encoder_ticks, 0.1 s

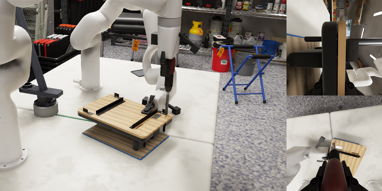R joints 2 11 33 97 -3 70 42, 512 -34 284, 3 7 -100, -10 -99 -8, 34. L joints 8 40 7 122 94 83 -72, 448 -20 83, -13 -99 -2, -1 -2 100, 24. Camera 670 -1010 610, -22 89 -40, 96 26 5
2075,2171,2421,3155,2009,2845,2520,34,2141,2502,2126,3432,3115,2990,1228,24

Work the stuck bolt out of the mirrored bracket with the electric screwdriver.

2045,2195,2450,3127,2004,2864,2380,1,2151,2496,2125,3441,3119,2968,1227,0
